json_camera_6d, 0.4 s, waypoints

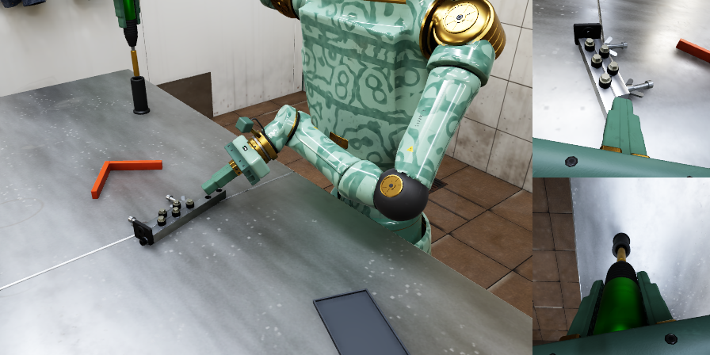R -361 -413 1384, 2 86 51, -62 41 -67, 36. L -117 20 1078, -80 60 -2, -37 -47 80, 0. Base. Camera 613, 0 -86 -51
{"right": {"position": [-0.361, -0.413, 1.384], "rotation": [0.787, 0.302, -0.539, -0.617, 0.408, -0.673], "gripper": 0.036}, "left": {"position": [-0.117, 0.020, 1.078], "rotation": [-0.465, -0.650, -0.602, -0.375, -0.471, 0.798], "gripper": 0.000}, "base": [0.000, 0.000, 0.000]}

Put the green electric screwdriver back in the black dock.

{"right": {"position": [-0.362, -0.381, 1.406], "rotation": [0.791, 0.315, -0.525, -0.612, 0.416, -0.673], "gripper": 0.026}, "left": {"position": [-0.090, 0.009, 1.033], "rotation": [-0.599, -0.535, -0.595, -0.373, -0.471, 0.799], "gripper": 0.000}, "base": [0.000, 0.000, 0.000]}
